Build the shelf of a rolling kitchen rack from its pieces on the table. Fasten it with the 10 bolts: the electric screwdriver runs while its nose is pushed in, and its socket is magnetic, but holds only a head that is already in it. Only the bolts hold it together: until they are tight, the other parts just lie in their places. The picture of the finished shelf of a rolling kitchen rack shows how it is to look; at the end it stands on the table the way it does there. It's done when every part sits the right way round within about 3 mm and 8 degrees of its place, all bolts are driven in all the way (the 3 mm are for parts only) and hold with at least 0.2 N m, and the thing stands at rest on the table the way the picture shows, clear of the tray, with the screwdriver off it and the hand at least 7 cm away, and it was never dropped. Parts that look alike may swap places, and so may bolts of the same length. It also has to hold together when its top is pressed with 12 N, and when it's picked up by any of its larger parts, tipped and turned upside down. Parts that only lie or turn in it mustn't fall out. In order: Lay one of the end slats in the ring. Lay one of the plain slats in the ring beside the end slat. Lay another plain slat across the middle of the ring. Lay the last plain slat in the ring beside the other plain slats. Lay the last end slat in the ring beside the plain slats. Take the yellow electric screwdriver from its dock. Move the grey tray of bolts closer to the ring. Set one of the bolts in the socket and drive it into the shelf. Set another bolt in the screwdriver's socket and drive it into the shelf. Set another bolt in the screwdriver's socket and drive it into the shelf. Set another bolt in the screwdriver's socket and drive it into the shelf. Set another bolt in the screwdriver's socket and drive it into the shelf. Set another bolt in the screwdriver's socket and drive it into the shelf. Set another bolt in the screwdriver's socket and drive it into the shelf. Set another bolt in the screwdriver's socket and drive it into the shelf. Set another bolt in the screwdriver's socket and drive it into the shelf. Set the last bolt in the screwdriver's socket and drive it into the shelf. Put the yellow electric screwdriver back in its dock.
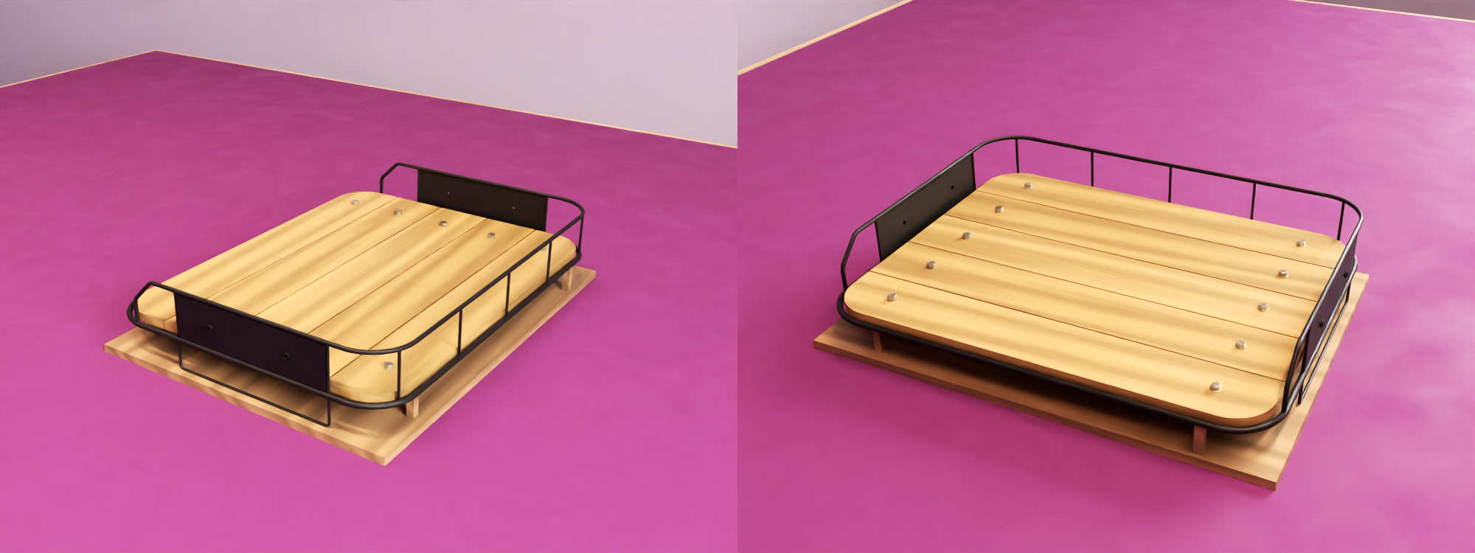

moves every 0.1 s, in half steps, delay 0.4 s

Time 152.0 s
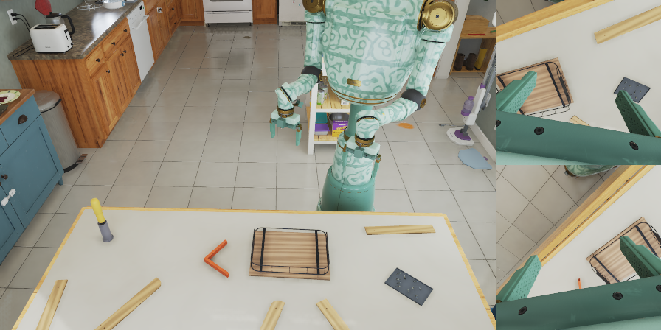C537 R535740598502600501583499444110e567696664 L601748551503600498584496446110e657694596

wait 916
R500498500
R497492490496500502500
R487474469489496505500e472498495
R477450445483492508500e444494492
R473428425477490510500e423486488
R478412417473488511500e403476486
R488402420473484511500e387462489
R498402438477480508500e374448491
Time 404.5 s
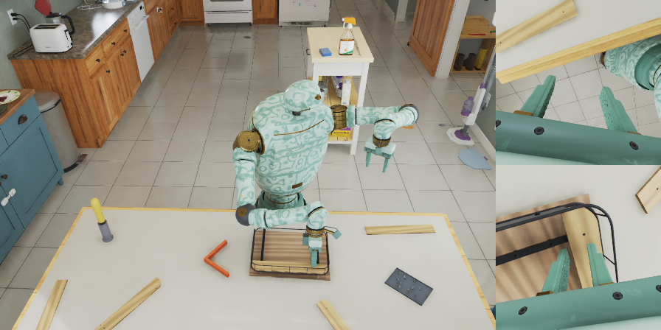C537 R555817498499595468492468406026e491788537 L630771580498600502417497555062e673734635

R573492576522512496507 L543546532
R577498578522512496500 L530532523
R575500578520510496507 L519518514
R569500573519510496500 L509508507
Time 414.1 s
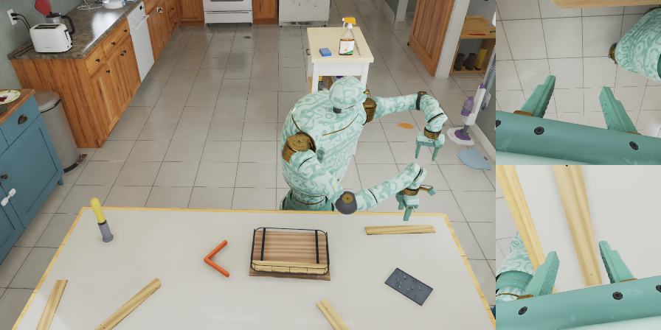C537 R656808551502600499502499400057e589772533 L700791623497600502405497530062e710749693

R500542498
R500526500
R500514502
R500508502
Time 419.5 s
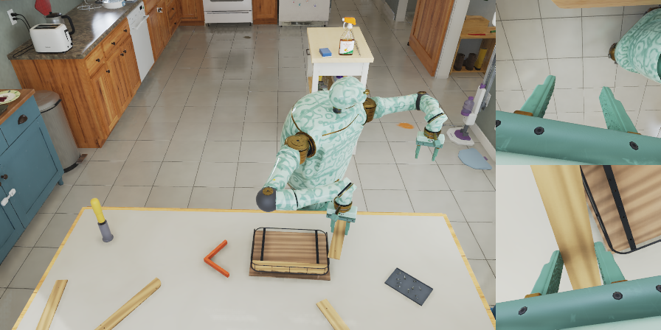C537 R581805528499600493407501538044e510753522 L700791623497600502405497530062e710749693

R411504469496568496500
R408504473498566496500
R408502475498564496500
R416500476496558496500
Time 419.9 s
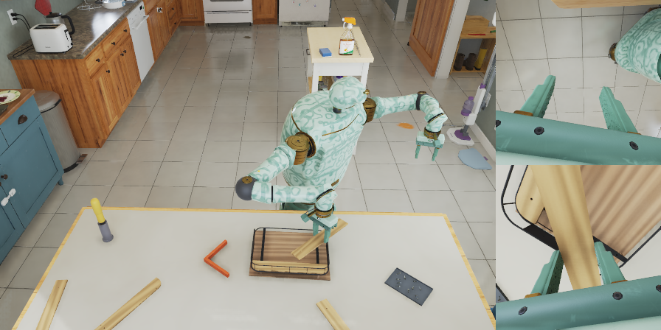C537 R562806521498600493439504579044e491749535 L700791623497600502405497530062e710749693

R434504479496546496500
R463512488498526498500e488500521
R486514495500510500500
R498508500
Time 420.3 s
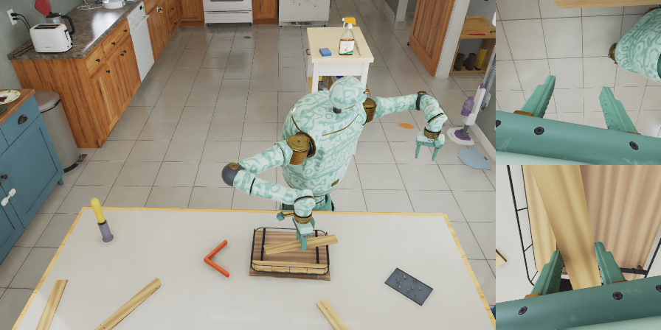C537 R546807515498600493480507598044e479744550 L700791623497600502405497530062e710749693

hold
hold
hold
hold
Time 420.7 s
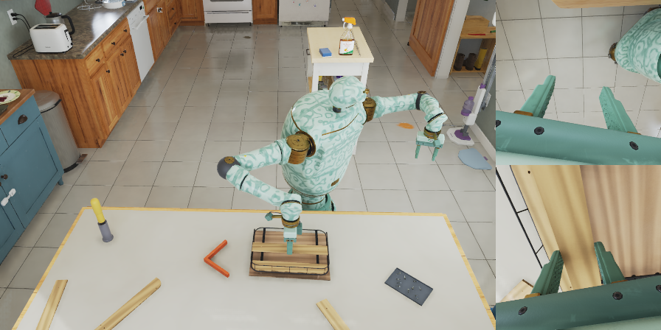C537 R534809511498600492510508599044e475742556 L700791623497600502405497530062e710749694

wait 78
R500502500
R500512500498498502500
R502522500496498502500
R500530500
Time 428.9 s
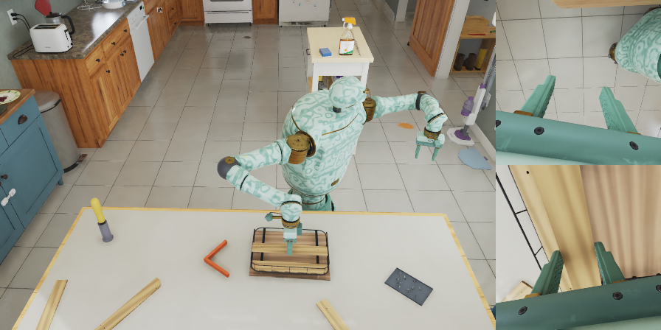C537 R535809511498600492509508599044e475742556 L700791623497600502405497530062e710749694

R500536500
R500534500
R500526498
R498516498
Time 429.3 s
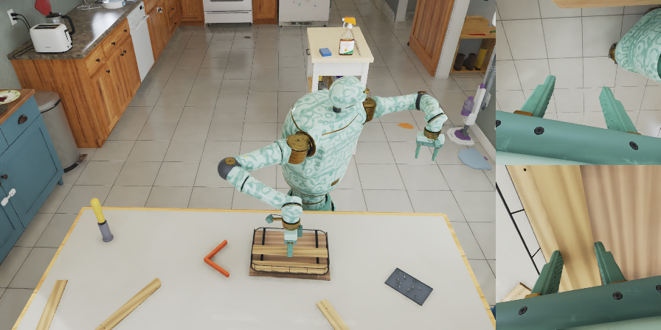C537 R535813511497599490509510599044e476743555 L700791623497600502405497530062e710749694

R498508500
hold
R500500502
hold
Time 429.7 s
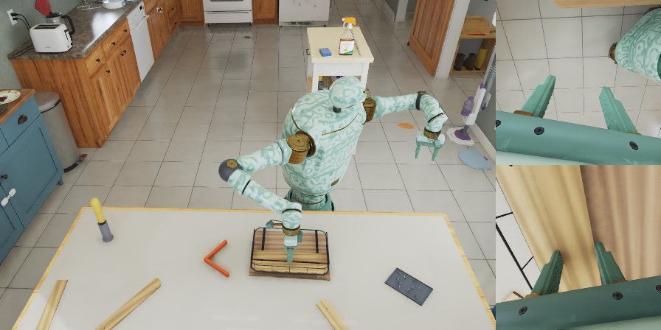C537 R535820511497599490509510599044e477743553 L700791623497600502405497530062e710749694

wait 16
R500498500500500500514
R500500500500500500509
hold
hold
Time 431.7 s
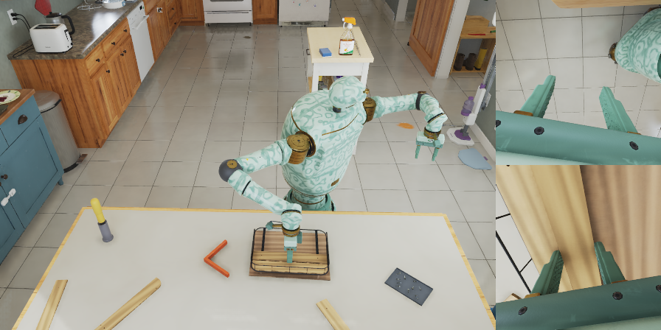C537 R535821511497599490509510599044e477743552 L700791623497600502405497530062e710749694

hold
hold
hold
hold
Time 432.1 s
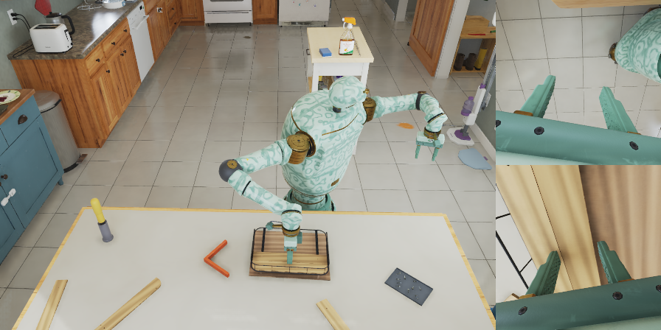C537 R535821511497599490509510599053e477743552 L700791623497600502405497530062e710749694

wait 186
R500498502
R500488502
R500476500
R503456490500504500500e498504504
R508438479502510500500
R520440458502522498500
R532454439502532496504
R542476424505540494500
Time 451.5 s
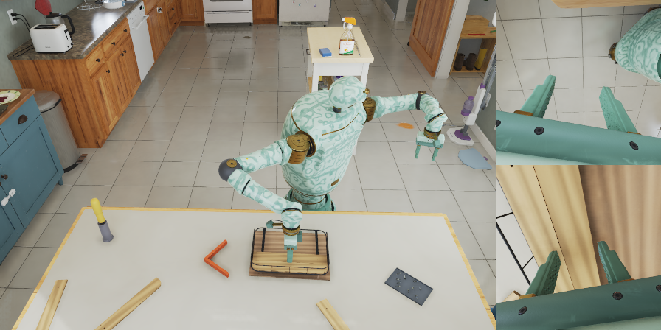C537 R535819511497599490509510599053e477743553 L700791623497600502405497530062e710749694

R548492418504542496500
R551498415504542496500
R551498415502544496500
R551496417502544498500
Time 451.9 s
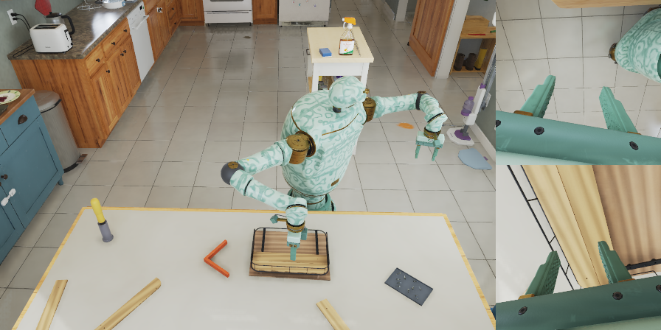C537 R538807504497600491521509597054e480744547 L700791623497600502405497530062e710749694

R548496418502544498500
R547500416502544498500
R545502416502542498500
R540514422502538498500
